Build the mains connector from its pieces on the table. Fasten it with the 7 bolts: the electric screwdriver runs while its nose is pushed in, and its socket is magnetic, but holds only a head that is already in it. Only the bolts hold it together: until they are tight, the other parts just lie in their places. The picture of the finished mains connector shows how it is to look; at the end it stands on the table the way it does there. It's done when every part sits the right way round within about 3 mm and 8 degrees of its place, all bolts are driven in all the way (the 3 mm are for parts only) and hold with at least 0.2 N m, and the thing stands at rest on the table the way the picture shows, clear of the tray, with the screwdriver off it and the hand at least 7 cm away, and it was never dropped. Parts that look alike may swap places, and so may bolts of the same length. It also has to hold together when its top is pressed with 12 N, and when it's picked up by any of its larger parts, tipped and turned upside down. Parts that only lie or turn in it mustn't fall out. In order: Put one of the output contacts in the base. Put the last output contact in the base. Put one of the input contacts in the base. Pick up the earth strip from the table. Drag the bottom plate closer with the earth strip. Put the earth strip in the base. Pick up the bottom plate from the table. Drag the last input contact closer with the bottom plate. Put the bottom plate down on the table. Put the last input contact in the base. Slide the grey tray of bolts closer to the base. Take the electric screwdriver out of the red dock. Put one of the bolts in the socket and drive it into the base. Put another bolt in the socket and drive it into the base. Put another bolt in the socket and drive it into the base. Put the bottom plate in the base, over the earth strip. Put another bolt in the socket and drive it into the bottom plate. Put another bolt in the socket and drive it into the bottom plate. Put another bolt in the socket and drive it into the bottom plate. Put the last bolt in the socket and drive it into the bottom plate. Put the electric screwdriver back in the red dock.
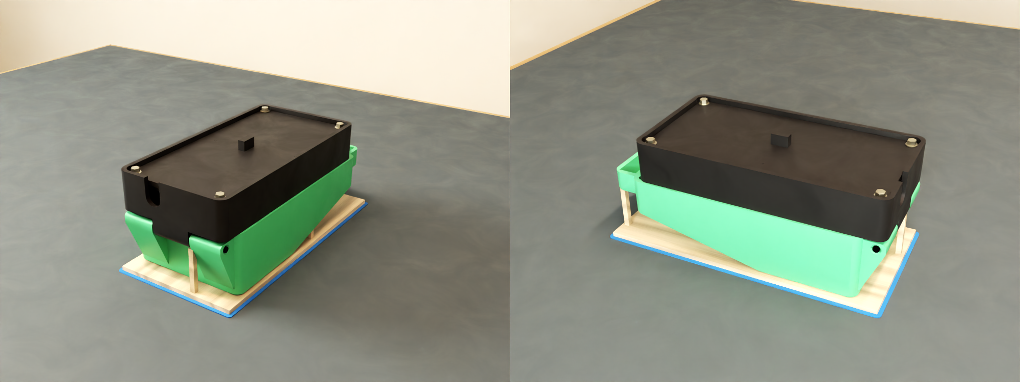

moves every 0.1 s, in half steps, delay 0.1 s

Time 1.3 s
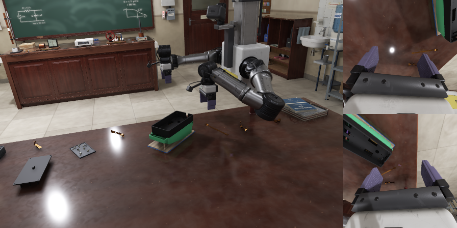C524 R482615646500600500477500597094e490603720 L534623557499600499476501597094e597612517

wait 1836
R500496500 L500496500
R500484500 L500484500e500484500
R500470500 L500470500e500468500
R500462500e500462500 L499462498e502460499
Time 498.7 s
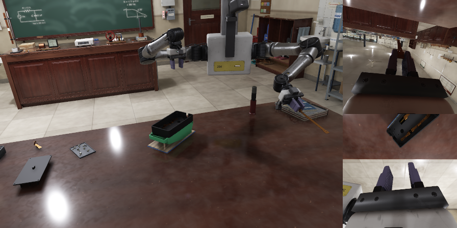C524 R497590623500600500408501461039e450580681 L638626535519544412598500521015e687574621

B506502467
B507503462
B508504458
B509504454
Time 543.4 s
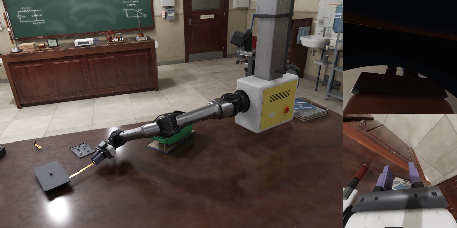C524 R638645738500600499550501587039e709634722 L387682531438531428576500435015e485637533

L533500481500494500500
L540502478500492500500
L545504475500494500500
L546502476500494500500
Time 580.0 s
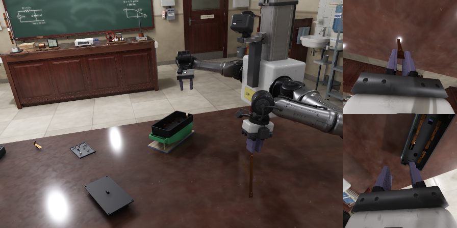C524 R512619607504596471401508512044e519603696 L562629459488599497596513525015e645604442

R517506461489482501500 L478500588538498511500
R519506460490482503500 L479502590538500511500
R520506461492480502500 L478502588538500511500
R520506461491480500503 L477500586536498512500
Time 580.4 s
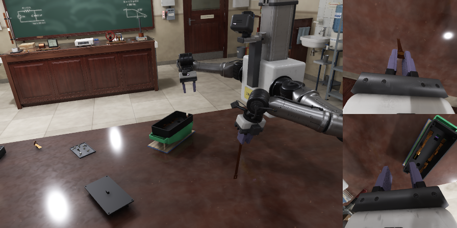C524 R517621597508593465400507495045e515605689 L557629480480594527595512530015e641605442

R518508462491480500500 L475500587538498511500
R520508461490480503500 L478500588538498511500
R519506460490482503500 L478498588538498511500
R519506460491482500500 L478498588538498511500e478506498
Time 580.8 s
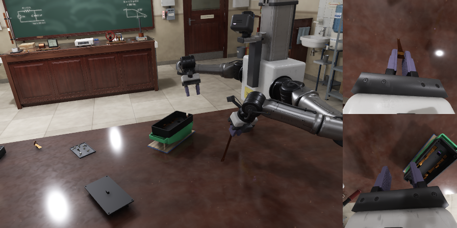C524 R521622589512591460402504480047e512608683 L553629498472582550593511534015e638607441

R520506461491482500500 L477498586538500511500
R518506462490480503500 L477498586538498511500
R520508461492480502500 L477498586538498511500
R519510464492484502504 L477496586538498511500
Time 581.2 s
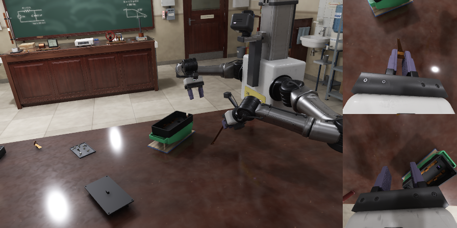C524 R524623581517589457405502468047e511610678 L549629514467566567593509536015e633609441

R516516468494488501500 L478496583537498509500e455524502
R514522472496492500500 L478496583535498510500
R511528478497496499500 L479496578535498510500
R509530483498498501504 L482496570533498509500
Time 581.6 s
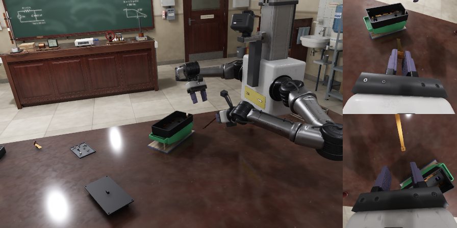C524 R528627574520587455409500458049e509615671 L544628534462541583592505539015e621617442

R506524490500500500497e499506494 L486496553524498507500
R502514492 L492498534516500505500e473516506
R500506496
hold
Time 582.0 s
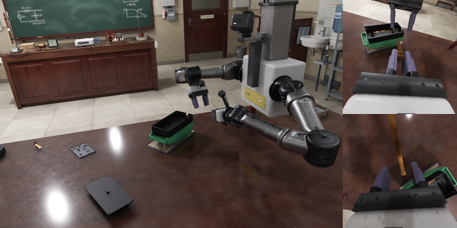C524 R529632572521587455409500458051e509615670 L542628544461526588592503540015e615621443

hold
hold
hold
hold
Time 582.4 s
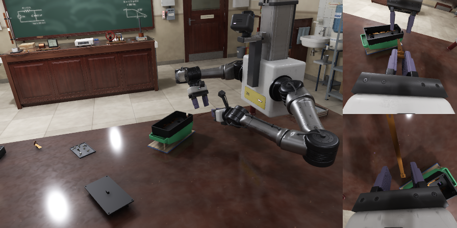C524 R529632571521587455409500458048e509616670 L541628544461525588592503540015e615621443

hold
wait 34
R502502499500500500493
R503508496
R502516492497500499479
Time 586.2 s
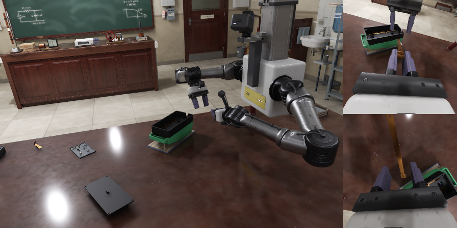C524 R529632571521587455409500458047e509616670 L541628544461525588592503540015e615621443

R505526488
R507530487497500499488
R508530486
R504526486498500501500
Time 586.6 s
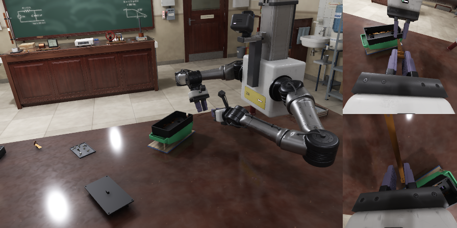C524 R531638568521586453409500458022e509620668 L541628544461525588592503540015e615621443

R503518489
R502512495
hold
hold
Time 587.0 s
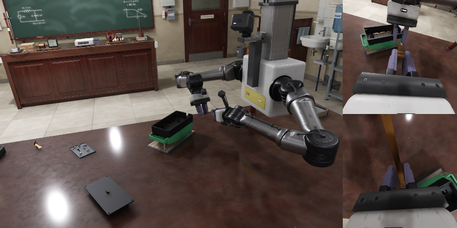C524 R531641567521586453409499458022e509622667 L541628544461525588592503540015e615621443

R500500500500500500478
hold
hold
hold
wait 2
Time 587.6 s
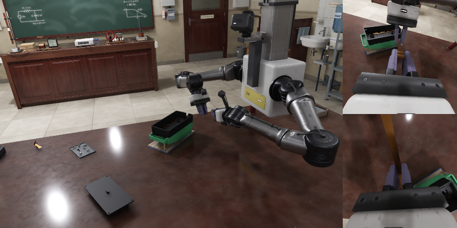C524 R531641567521586453409499458011e509622667 L541628544461525588592503540015e615621443

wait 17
L500500500500500500514
hold
hold
hold
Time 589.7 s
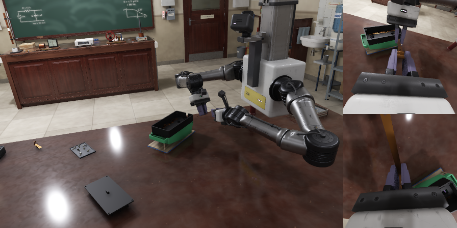C524 R531641567521586453409499458010e509622667 L541628544461525588592503540025e615621443

hold
L503498494
L509494483
L518490462
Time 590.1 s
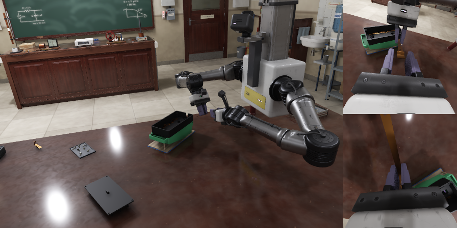C524 R531641567521586453409499458010e509622667 L542627543461525588592503540029e616621443

L526484444
R497502502502504499500 L523486451
R491504508504508500500 L513492474
R478506522507514501500 L502498492
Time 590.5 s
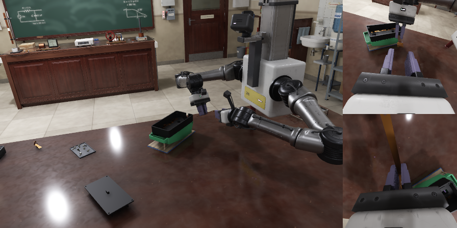C524 R531641567521586453409499459010e509622667 L546625534460526588592503540029e627618442

R468510534511522499500 L500498496
R462514539514528497500 L502498495
R461514540517530497500 L505498493
R461514540520532498500 L504498491
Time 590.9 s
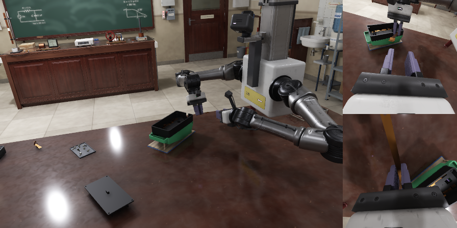C524 R525643573515589457404503473010e510621672 L547624532461525588592503540029e630617442

R460516543518532499500 L504498491
R458516544517532497500 L503498494
R460514543517532497500 L503498494
R460514543517532497500 L502498492
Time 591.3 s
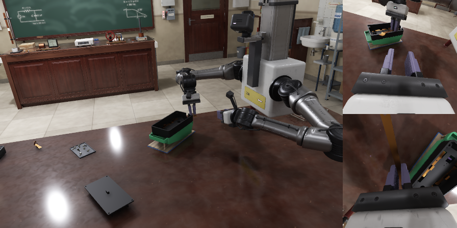C524 R516647582507594466400506497010e511619678 L548624531461525588592503540029e632616441

R460514543517530497500 L504498491
R460514543517530497500 L504498491
R462514542520532498500 L505498493
R460514543520532498500e503486514 L502496492
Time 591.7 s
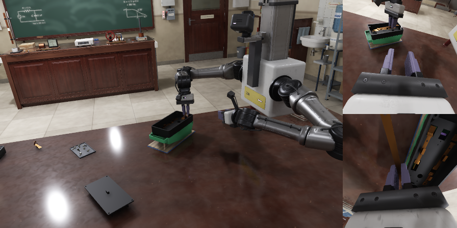C524 R508650591503597477402508521010e513617682 L548624529461526588592503540029e634615441

R460514543518532499500 L502496492
R460516543517532497500 L502498492
R463520544517530497500 L505498493
R469530538515528498500 L505498493
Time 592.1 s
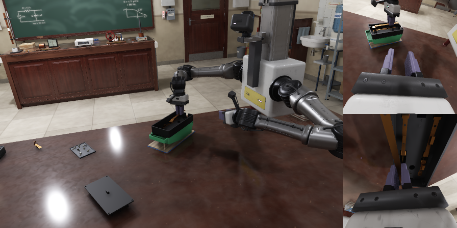C524 R498654602500600491412504547010e514615686 L549623527461526588592503540029e636613441

R474540531513522499500 L504498491
R483550519509514500500 L504498491
R492554511504508500500 L504498491
R497548504 L503498494
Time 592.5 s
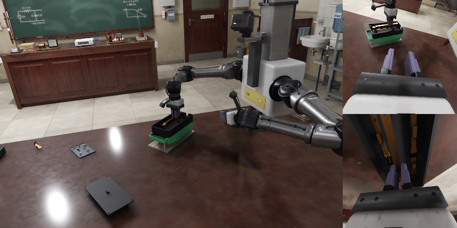C524 R493663607500600500419501559010e515619686 L550622525461526588592503540029e638612442

R498536501
R500518500
R500506500 L499500498
hold
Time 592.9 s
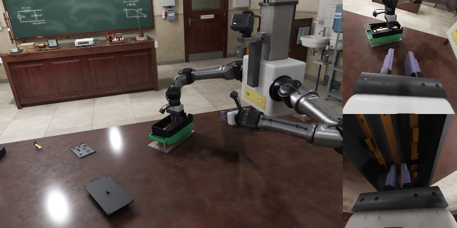C524 R493669608500600500420500560010e515621686 L550622524461526588592503540029e639612442

hold
R500500500
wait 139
R500502500
R502504499499500498500
R502508499498500497500
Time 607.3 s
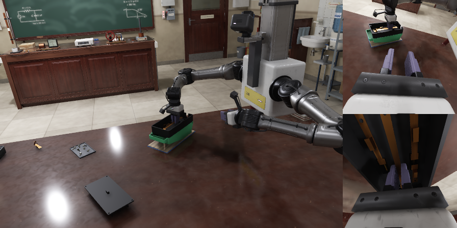C524 R493669608500600500420500560010e515622686 L550622524461526588592503540029e639612442

R502510499
R500510500499502498500
R500508500
R500506500500500500515
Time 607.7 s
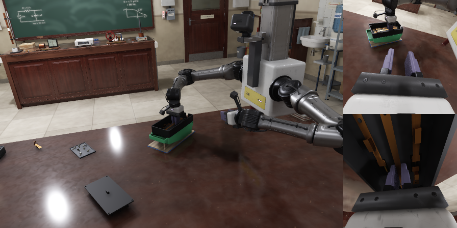C524 R493671608502600499420502560010e515623686 L550622524461526588592503540029e639612442

R501504502500500500503
R501500502
hold
R499498503
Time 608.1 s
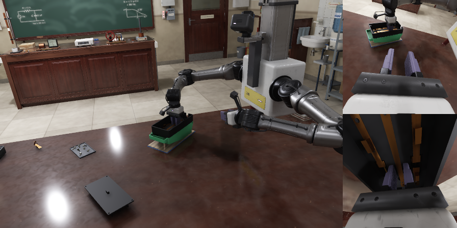C524 R493672608502600499420503560023e516623687 L550622524461526588592503540029e639612442

R499498503
R499498503
hold
hold
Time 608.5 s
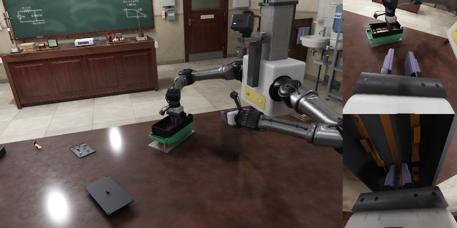C524 R493672608502600499420503560013e516623687 L550622524461526588592503540029e639612442

hold
R501500497
R502500495
hold
R500502496
hold
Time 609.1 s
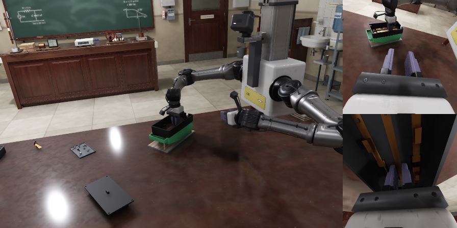C524 R493672608502600499420503560013e515623687 L550622524461526588592503540029e639612442

R501500497
hold
R501500497
R500500500
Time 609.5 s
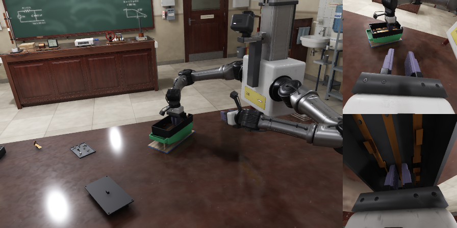C524 R494672607502600499420503560013e515623686 L550622524461526588592503540029e639612442

R499500503e500492504
R500500504
hold
hold
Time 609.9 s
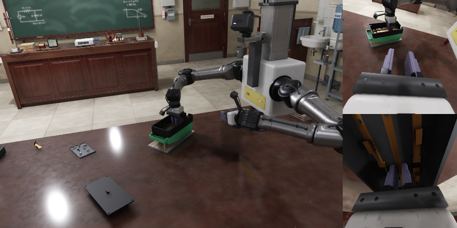C524 R493672607502600499420502560013e515622686 L550622524461526588592503540029e639612442

R500500500
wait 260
R500500500500500500504
hold
hold
hold
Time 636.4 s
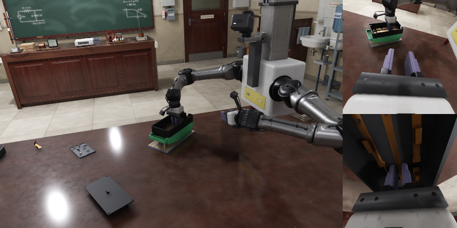C524 R494672607502600499420503560017e515622686 L550622524461526588592503540029e639612442

hold
R500494500
R500484500
R498468501
R498452501
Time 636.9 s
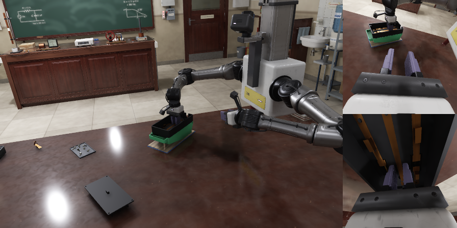C524 R494670607502600499420503560017e515621687 L550622524461526588592503540029e639612442

R500440500
R500434500
R501444502
R500460500
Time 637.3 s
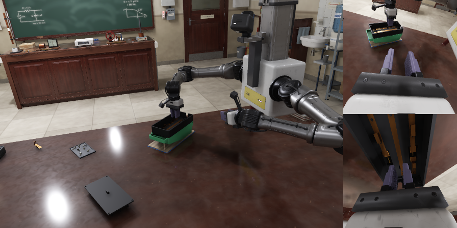C524 R493657608502600499420502560017e514615687 L550622524461526588592503540029e639612442

R500480500
hold
hold
hold
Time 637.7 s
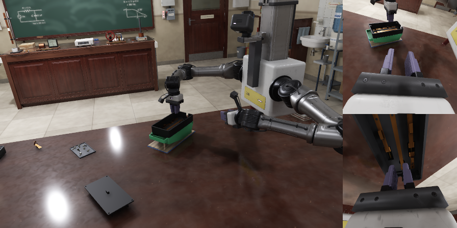C524 R493653608502600499420503560017e514614687 L550622524461526588592503540029e639612442

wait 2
B500500496
B500500488
B500500478
B500500468
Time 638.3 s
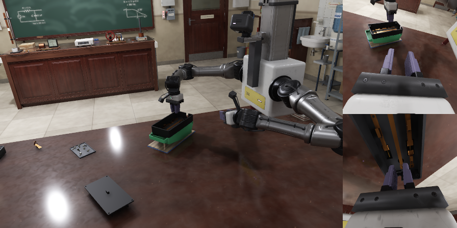C524 R494653612502600499422503563017e517614690 L548622526464526590593503537029e634612441

B500500460
B500500452
B500500444
B500500437
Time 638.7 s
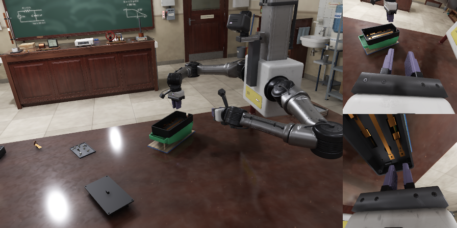C524 R497653627502600498430503571017e527614700 L541622536474526593597503526029e619612441

B500500430
L501500502 B500500426
B500500422
B500500419
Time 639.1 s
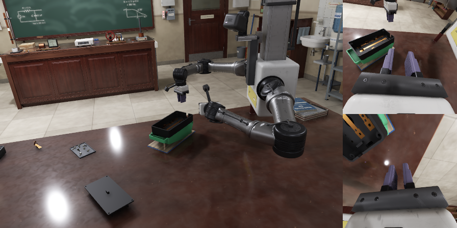C524 R506653653502600498447502584017e550614717 L531622555494526597600503505029e588612445

B500500418
B500500418
B500500418
B500500419
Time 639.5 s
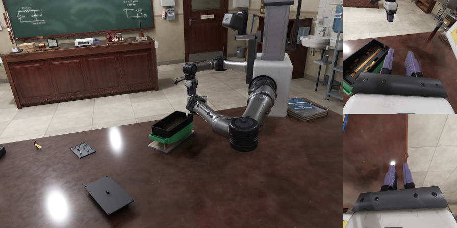C524 R524653679501600498469503595017e582614731 L524622578518526595598503481029e554612458

B500500422
B500500426
B500500431
B500500437
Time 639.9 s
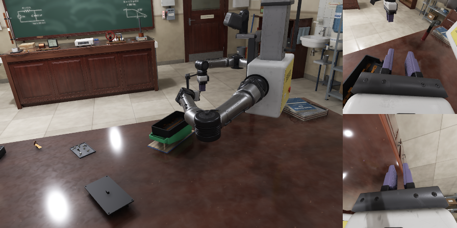C524 R546653700501600498491503600017e615614738 L523622602539526588591503459029e524612478

B500500445
B500500452
B500500460
B500500469
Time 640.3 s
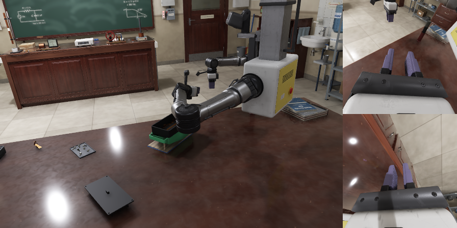C524 R564653711500600497507503600017e639614737 L525622618552526581584503445029e506612497

B500500478
B500500488
hold
hold
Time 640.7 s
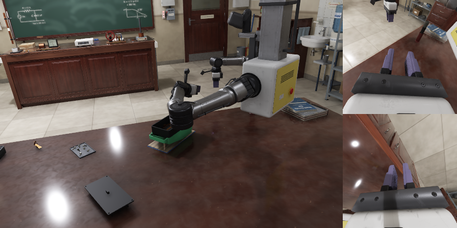C524 R571653714500600497512503599017e649614736 L527622623557526578580503441029e499612505

hold
hold
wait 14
L499500498
L491504489497500502500
